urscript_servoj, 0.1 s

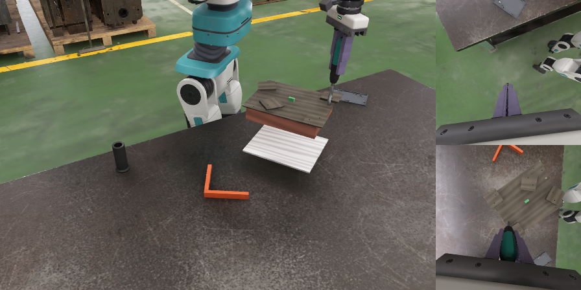R joints 111 43 -108 65 -75 94 158, 564 -353 313, 0 0 -100, -67 74 0, 27. L joints 68 73 -54 110 -91 106 -15, 399 390 261, -1 1 -100, -76 -65 0, 2. Torso joints 402. Base. Camera 673 -1458 802, -33 73 -59, 91 41 0
servoj([1.9366, 0.7450, -1.8785, 1.1268, -1.3061, 1.6385, 2.7575]) # right
rq_move(200) # right
servoj([1.1835, 1.2801, -0.9401, 1.9189, -1.5952, 1.8572, -0.2626]) # left
rq_move(252) # left
set_torso([0.402])
set_base([0.000, 0.000, 0.0000])

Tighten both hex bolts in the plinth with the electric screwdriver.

servoj([1.9401, 0.7450, -1.8777, 1.1284, -1.3055, 1.6416, 2.7593]) # right
rq_move(255) # right
servoj([1.1825, 1.2825, -0.9398, 1.9203, -1.5945, 1.8556, -0.2633]) # left
rq_move(255) # left
set_base([0.000, 0.000, 0.0002])
